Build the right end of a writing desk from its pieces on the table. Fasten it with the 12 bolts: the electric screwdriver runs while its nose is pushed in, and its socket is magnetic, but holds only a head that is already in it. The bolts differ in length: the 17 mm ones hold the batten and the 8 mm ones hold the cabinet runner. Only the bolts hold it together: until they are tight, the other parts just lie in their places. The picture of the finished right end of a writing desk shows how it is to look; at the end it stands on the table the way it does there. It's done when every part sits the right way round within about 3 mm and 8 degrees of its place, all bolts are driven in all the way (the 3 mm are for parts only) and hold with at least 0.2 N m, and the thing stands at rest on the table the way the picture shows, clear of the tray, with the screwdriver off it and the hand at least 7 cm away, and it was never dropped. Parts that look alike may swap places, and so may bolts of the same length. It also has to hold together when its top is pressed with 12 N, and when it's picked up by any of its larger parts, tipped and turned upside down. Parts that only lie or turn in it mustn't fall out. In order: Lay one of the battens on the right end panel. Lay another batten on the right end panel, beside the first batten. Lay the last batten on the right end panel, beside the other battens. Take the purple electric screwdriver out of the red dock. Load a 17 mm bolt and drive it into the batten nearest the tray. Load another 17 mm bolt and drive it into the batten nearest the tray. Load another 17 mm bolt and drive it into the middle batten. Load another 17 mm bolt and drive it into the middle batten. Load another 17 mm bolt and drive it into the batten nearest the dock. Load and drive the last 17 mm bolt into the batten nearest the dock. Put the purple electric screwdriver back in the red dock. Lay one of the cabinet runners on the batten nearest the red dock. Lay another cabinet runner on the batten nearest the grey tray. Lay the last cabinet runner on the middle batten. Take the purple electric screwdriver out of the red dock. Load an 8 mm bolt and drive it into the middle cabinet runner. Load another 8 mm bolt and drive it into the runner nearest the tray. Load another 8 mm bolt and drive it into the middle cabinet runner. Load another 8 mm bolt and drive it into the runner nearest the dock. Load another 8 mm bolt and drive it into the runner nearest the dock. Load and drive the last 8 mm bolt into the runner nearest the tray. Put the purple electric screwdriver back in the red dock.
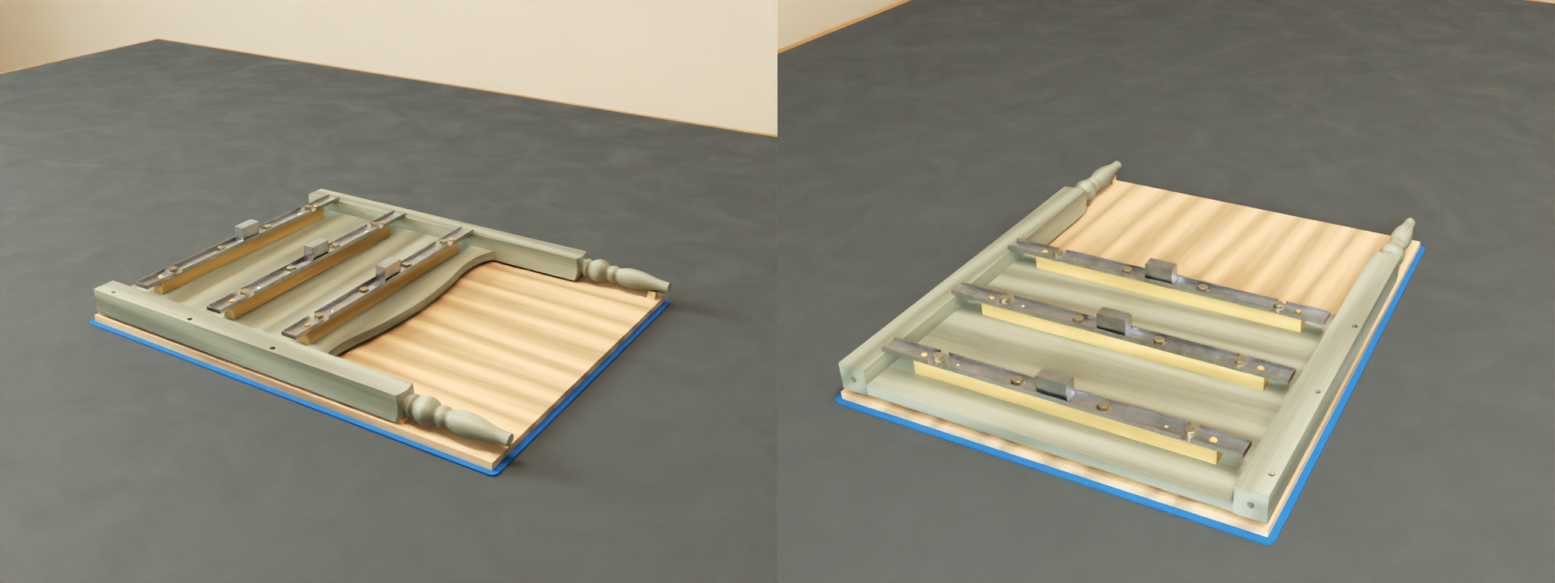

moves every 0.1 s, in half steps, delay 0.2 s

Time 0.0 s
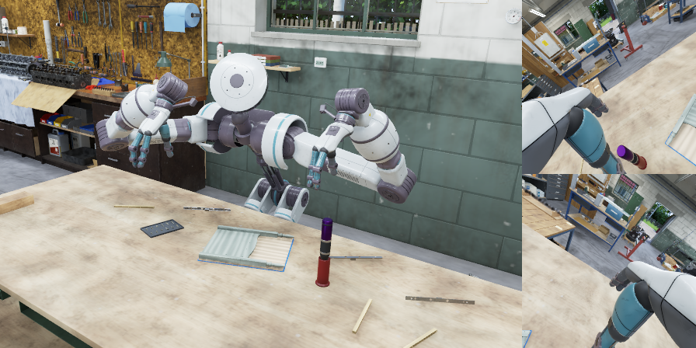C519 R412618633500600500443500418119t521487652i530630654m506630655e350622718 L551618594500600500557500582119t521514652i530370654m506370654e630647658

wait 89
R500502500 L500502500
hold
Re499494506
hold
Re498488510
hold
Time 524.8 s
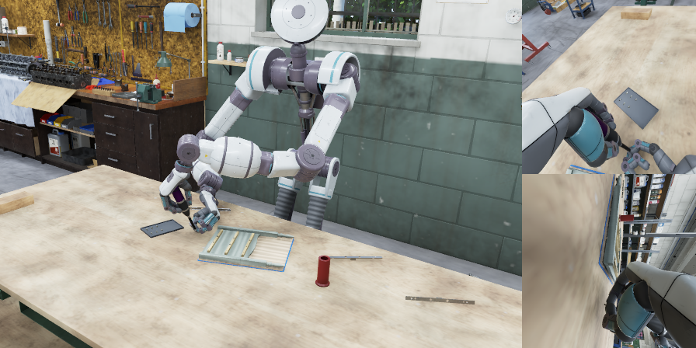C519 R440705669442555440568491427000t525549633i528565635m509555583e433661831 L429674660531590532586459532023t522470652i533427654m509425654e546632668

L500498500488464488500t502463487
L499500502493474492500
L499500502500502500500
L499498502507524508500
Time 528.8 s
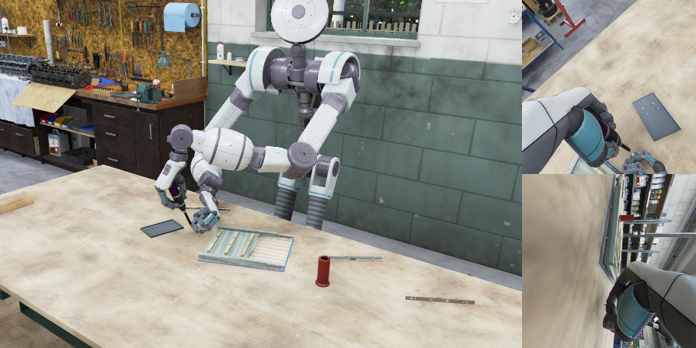C519 R439705669442555440568491427000t524550633i528565635m509555583e433661831 L426667656530590532566457562023t521470652i533427654m509425655e538630672

L514520513
Rt500503499 L511516509
L506510505
R500498500 L503510503
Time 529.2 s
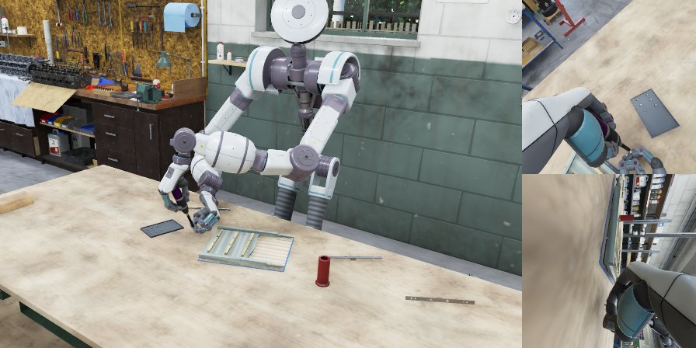C519 R439705669442555440568491427000t524550633i528565635m509555583e433661831 L428671659530590532566457562023t521470652i533427654m509425655e541634672

L501508503
L501504503
hold
hold
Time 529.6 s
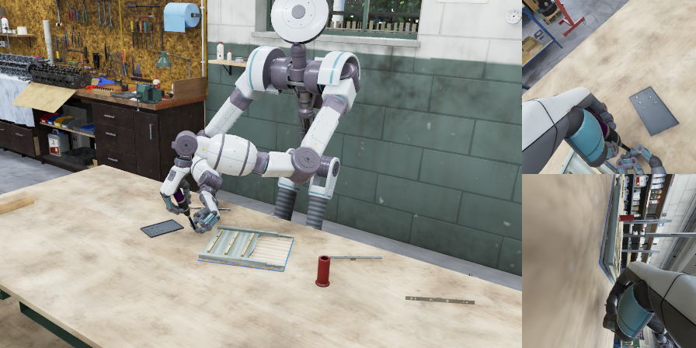C519 R440705669442555440568491427000t524550633i528565635m509555583e433661831 L429674660530590532566457562023t521470652i533427654m509425654e542635673

hold
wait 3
L500500500
Rt500502498 L498500499
L499500497505510502500
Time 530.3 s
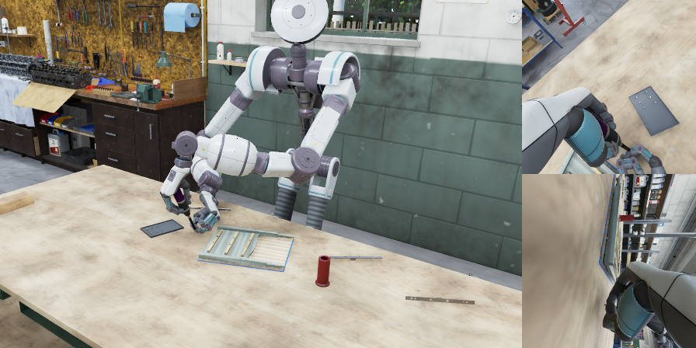C519 R440705669442555440568491427000t525550633i528565635m509555583e433661831 L429674660530590531566457562023t521470652i533427654m509425654e542635673

L501498498507524508500
L504498500510532511500
L505496504512534512500
L502494505512534512500
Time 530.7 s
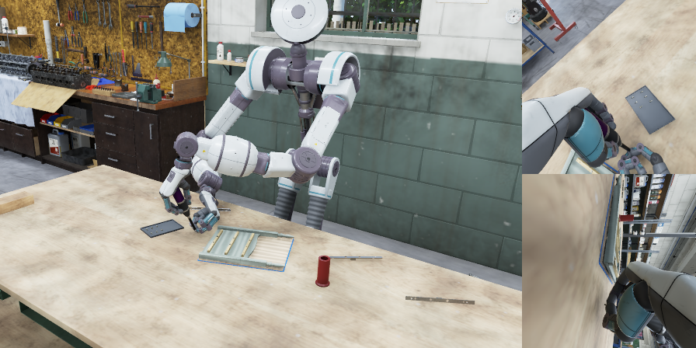C519 R439705669442555439568491427000t525550633i528565635m509555583e433661831 L429674660530590531574457552023t521470652i533427654m509425655e543635673

R500502500 L499496506510534511500
L498498505511534509500
L497500503513532510500
R498500499 L497500501513532510500
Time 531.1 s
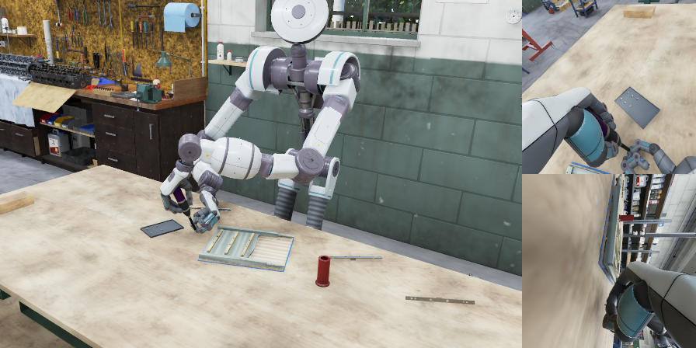C519 R440705669442555440568491427000t524550633i528565635m509555583e433661831 L429674661531590530589461525023t521470652i533427654m509425655e545636672

L497500501513534510500
L498500499513534510500
L501500498513534510500
L503498499512534512500
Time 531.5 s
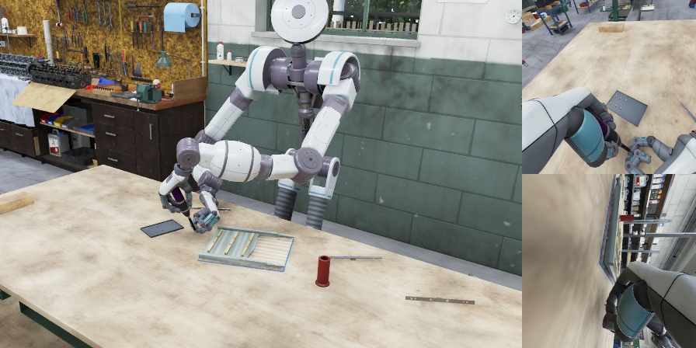C519 R439705669442555440568491427000t524549633i528565635m509555583e433661831 L429674661531590530594467502023t521470652i533427654m509425654e544635672

L504496502512532512500
L504498502505512504500
L502500501496486494500
L502500501492470490500
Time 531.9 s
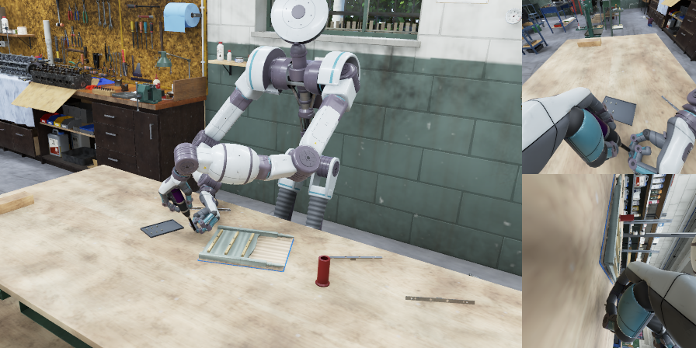C519 R439705669442555440568491427000t525550633i528565635m509555583e433661831 L429674661531590530594475478023t521470652i533427654m509425654e541633672

L500498500490466489500
L500500500490464489500
L500500500490464489500
L500500500488464488500
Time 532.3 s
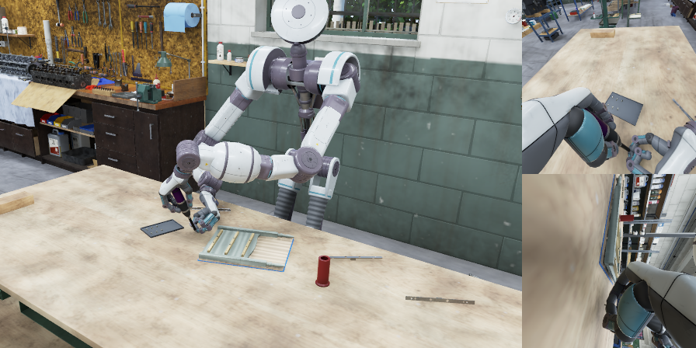C519 R440705669442555440568491427000t525550633i528565635m509555583e433661831 L429674660531590531594467502023t521470652i533427654m509425654e544635672

L500498500488464488500
L502500501490464489500
L502500501490466489500
Ri500499500 L502500501488466488500
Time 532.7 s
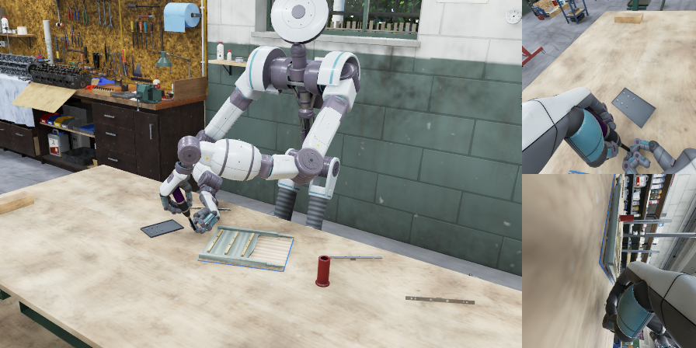C519 R439705669442555440568491427000t525549633i528564635m509555583e433661831 L429674660530590531587461529023t521470652i533427654m509425654e545636672

L500498500488464488500
L500500500490464489500
L502500501490466489500
L502500501496486494500
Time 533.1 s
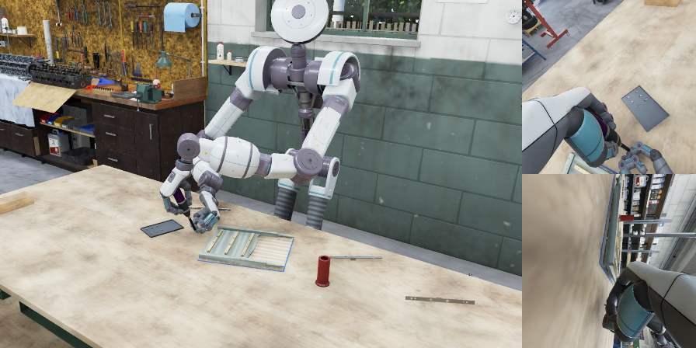C519 R439705669442555440568491427000t525550633i528564635m509555583e433661831 L429674660530590532576458550023t521470652i533427654m509425655e544636673

L499498502503512503500
L499498502509528509500
L501500503511534509500
L501500503513534510500
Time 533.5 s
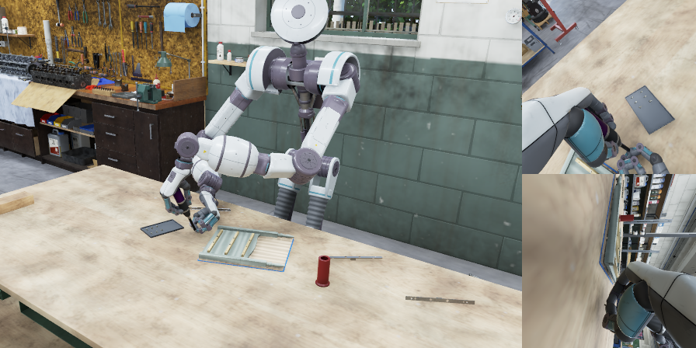C519 R439705669442555440568491427000t525549633i528564635m509555583e433661831 L429674660530590531574457553023t521470652i533427654m509425655e543636673

L501498503513534510500
L502498501509524509500
hold
hold
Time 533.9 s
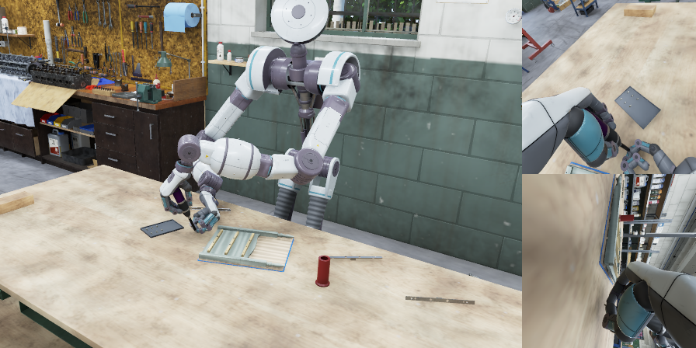C519 R440705669442555440568491427000t525549633i528564635m509555583e433661831 L429674660531590531587460529023t521469652i533427654m509425655e545636673

hold
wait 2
Le469546563
hold
Ri500498499 L498500505499494497500
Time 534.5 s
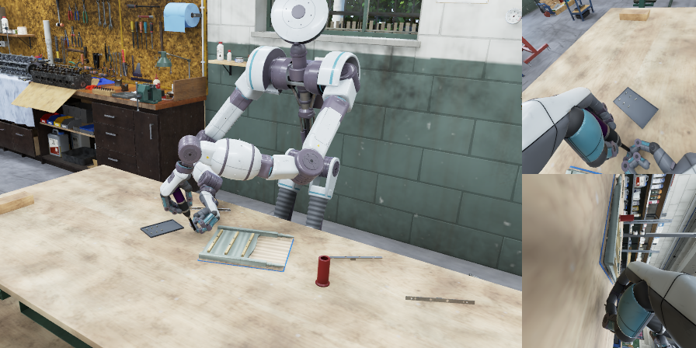C519 R439705669442555440568491427000t525549633i528564635m509555583e433661831 L429674660530590531588461527023t521469652i533427654m509425655e545637672

L496490498494488495500e499486487
Rt500503499 L499488497493480492500t504464487e503478475
L498484495492472490500e502472470
L496480494492468490500e500468471
